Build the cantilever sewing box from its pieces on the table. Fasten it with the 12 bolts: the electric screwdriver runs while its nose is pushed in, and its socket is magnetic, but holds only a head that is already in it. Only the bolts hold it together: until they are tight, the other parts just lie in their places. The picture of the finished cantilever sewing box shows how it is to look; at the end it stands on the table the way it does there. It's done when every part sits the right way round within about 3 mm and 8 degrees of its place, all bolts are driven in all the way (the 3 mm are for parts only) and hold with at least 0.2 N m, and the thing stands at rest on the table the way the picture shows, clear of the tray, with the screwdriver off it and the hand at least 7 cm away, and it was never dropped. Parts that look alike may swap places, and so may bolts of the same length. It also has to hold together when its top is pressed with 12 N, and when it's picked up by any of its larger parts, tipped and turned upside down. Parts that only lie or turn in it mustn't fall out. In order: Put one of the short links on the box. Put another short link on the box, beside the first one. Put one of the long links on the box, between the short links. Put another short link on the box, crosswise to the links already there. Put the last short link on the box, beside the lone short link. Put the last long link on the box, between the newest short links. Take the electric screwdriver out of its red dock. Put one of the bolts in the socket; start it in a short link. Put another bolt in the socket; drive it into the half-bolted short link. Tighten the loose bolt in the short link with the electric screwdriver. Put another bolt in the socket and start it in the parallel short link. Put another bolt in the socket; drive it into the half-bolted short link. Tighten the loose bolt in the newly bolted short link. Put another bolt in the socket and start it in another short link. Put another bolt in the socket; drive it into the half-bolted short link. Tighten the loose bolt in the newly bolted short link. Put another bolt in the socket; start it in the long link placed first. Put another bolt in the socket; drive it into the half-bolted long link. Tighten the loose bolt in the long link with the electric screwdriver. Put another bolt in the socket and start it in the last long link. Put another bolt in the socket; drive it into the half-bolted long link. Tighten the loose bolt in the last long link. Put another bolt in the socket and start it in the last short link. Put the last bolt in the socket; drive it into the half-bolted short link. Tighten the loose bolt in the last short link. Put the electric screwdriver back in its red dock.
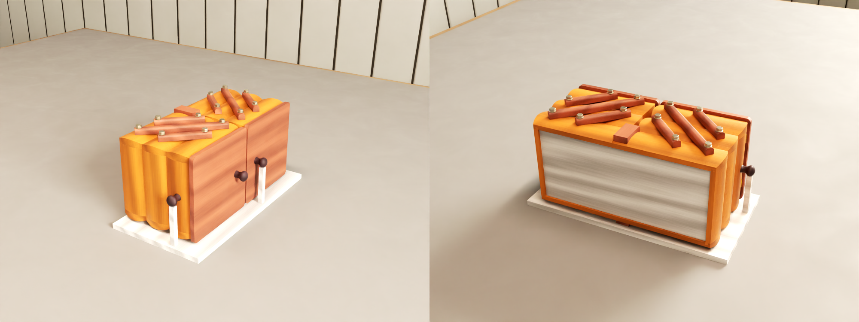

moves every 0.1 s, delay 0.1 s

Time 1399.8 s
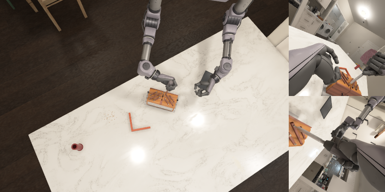C573 R543772332533527410592510537000t565596578i520532576m505529563r490528559l473539571e514752443 L580790344403521490490503599001t515465608i522442610m505456575r489460566l473462559e636752448

hold
hold
hold
hold
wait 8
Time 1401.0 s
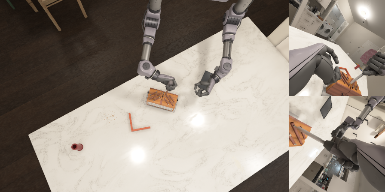C573 R543772332533527410592510537000t565596578i520532576m505529563r490528559l473539571e514752443 L580790344403521490490503599001t515465608i522442610m505456575r489460566l473462559e636752448

hold
hold
hold
hold
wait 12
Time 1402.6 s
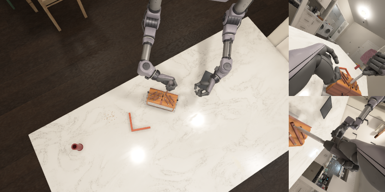C573 R543772332533527410592510537000t565596578i520532576m505529563r490528559l473539571e514752443 L580790344403521490490503599001t515465608i522442610m505456575r489460566l473462559e636752448

hold
hold
hold
hold
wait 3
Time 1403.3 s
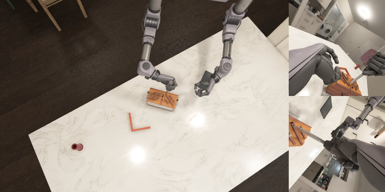C573 R543772332533527410592510537000t565596578i520532576m505529563r490528559l473539571e514752443 L580790344403521490490503599001t515465608i522442610m505456575r489460566l473462559e636752448

hold
hold
hold
hold
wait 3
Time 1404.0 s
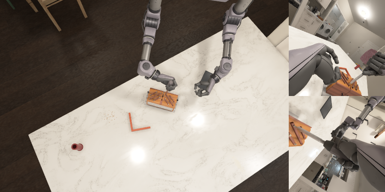C573 R543772332533527410592510537000t565596578i520532576m505529563r490528559l473539571e514752443 L580790344403521490490503599001t515465608i522442610m505456575r489460566l473462559e636752448

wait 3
R500500500
R501503500
R501505500
hold
R500499499
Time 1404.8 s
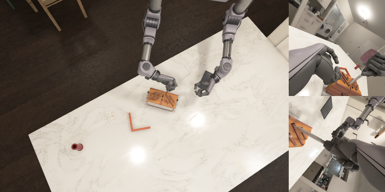C573 R544773332533527410592510537000t565596578i520532576m505529563r490528559l473539571e514752443 L580790344403521490490503599001t515465608i522442610m505456575r489460566l473462559e636752448

hold
hold
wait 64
R500501500
R500505500
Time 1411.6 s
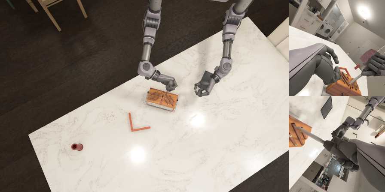C573 R544773332533527410592510537000t565596578i520532576m505529563r490528559l473539571e514752442 L580790344403521490490503599001t515465608i522442610m505456575r489460566l473462559e636752448

R501507500
hold
hold
R500501501
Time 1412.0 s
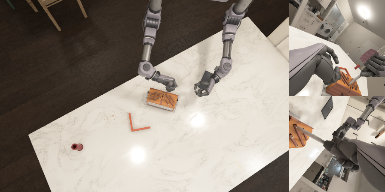C573 R544775332533527410592510537000t565596578i520532576m505529563r490528559l473539571e514752442 L580790344403521490490503599001t515465608i522442610m505456575r489460566l473462559e636752448

R500500501
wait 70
R500501500
R500502500
hold
R500503500
hold
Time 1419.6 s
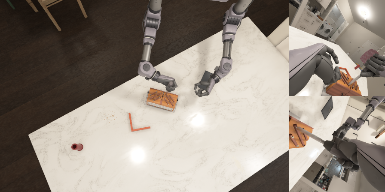C573 R544775332533527410592510537000t565596578i520532576m505529563r490528559l473539571e514752442 L580790344403521490490503599001t515465608i522442610m505456575r489460566l473462559e636752448

R500503501
R500503501
hold
R500503501
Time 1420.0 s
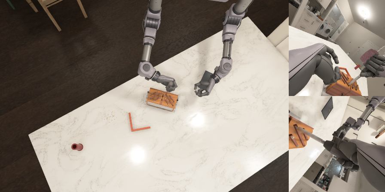C573 R544775331533527410592510537000t565596578i520532576m505529563r490528559l473539571e514752442 L580790344403521490490503599001t515465608i522442610m505456575r489460566l473462559e636752448

hold
hold
hold
R500503502
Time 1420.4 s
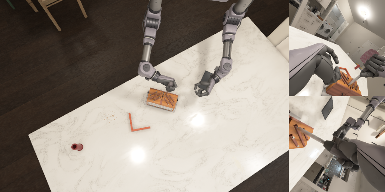C573 R544775331533528410592510537000t565596578i520532576m505529563r490528559l473539571e514752442 L580790344403521490490503599001t515465608i522442610m505456575r489460566l473462559e636752448

R499503501
R499503501
hold
hold
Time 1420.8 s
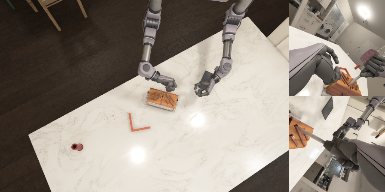C573 R544776331533527410592509537000t564596578i520532576m505529563r490528559l473539571e514752442 L580790344403521490490503599001t515465608i522442610m505456575r489460566l473462559e636752448

hold
hold
hold
hold
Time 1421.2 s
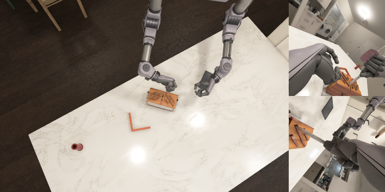C573 R544776331533527410592509537000t564596578i520532576m505529563r490528559l473539571e514752442 L580790344403521490490503599001t515465608i522442610m505456575r489460566l473462559e636752448

hold
hold
hold
hold
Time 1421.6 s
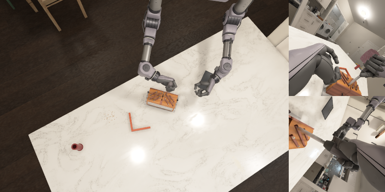C573 R544776331533527410592509537000t564596578i520532576m505529563r490528559l473539571e514752442 L580790344403521490490503599001t515465608i522442610m505456575r489460566l473462559e636752448

hold
hold
hold
hold
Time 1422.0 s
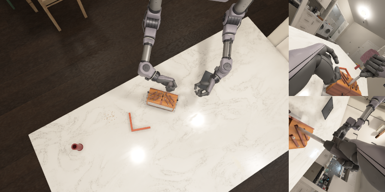C573 R544776332533527410592509537000t564596578i520532576m505529563r490528559l473539571e514752442 L580790344403521490490503599001t515465608i522442610m505456575r489460566l473462559e636752448

hold
R500502501
hold
hold
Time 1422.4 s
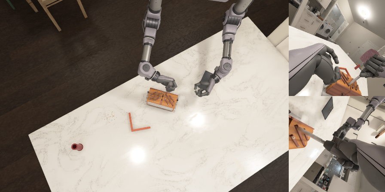C573 R544776332533527410592509537000t564596578i520532576m505529563r490528559l473539571e514752442 L580790344403521490490503599001t515465608i522442610m505456575r489460566l473462559e636752448

hold
hold
hold
hold
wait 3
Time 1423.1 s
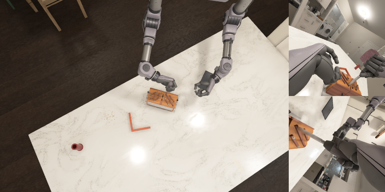C573 R544776332533527410592509537000t564596578i520532576m505529563r490528559l473539571e514752442 L580790344403521490490503599001t515465608i522442610m505456575r489460566l473462559e636752448

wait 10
R500502501500499500500
R501502502500497500500
R501497502500496500500
R501485503
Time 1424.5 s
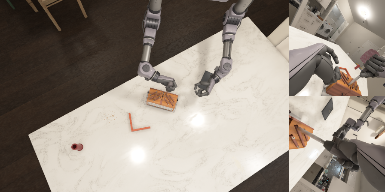C573 R544776332536527411591509539000t565596578i520532576m505529563r490528559l473539571e514752442 L580790344403521490490503599001t515465608i522442610m505456575r489460566l473462559e636752448

R501479502
R501484500
hold
hold
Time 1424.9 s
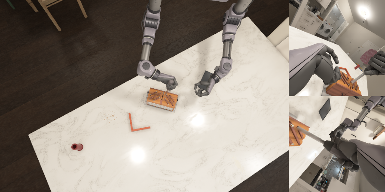C573 R544770332537527411591510540000t565596578i520532576m505529563r490528559l473539571e513752442 L580790344403521490490503599001t515465608i522442610m505456575r489460566l473462559e636752448

R500499500
hold
L500500500
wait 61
R500498502500499500500 L501501501498502497500
R501496504499499499500 L503502502496504494500
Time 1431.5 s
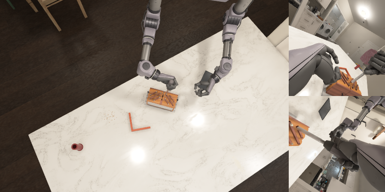C573 R544770332537527411591509541000t565596578i520532576m505529563r490528559l473539571e513752442 L580790345403521490490503599001t515465608i522442610m505456575r489460566l473462559e636752448

R502494506498499498500 L505504504493507490500
R503492508496498496500 L506506506490510485500
R503489510495497495500 L508507507487513481500
R502487512495496495500 L510508507486516479500
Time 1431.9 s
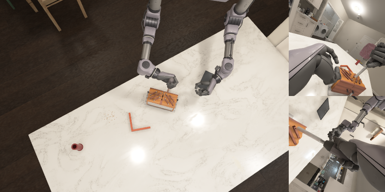C573 R545767335539522411590508542000t565596578i520532576m505529563r490528559l473539571e513752444 L582792347406533496501513599001t515465608i522442610m505456575r489460566l473462559e638752448

R503486513494496495500 L511509508485518479500
R503487512494496494500 L511509509485518479500
R503487513494496494500 L510510511485519479500
R502487513494496494500 L511510511485520480500
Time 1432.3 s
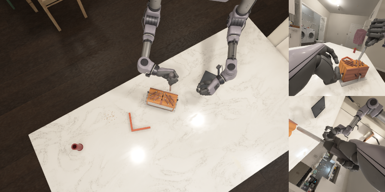C573 R547761341546510412588504547000t565596578i520532576m505529563r490528559l473539571e514752448 L587797351423563508534531589001t515465608i522442610m505456575r489460566l473462559e642752445

R502487512493496494500 L510510509486521481500
R503487512493496494500 L510510509486521482500
R504487511494496495500 L510511510486522483500
R505487511494496495500 L511511511487523484500
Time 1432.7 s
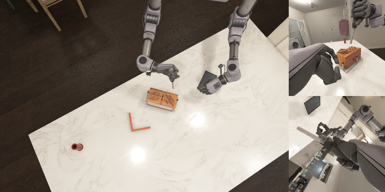C573 R548755346552497414586502552000t565596578i520532576m505529563r490528559l473539571e515752451 L592803356446584511567534566001t515465608i522442610m505456575r489460566l473462559e643752442

R504488511494496494500 L511510510488524485500
R503487512494496494500 L510510510487525485500
R502487512494496494500 L511511511488526486500
R503487511494496495500 L513512511489527487500
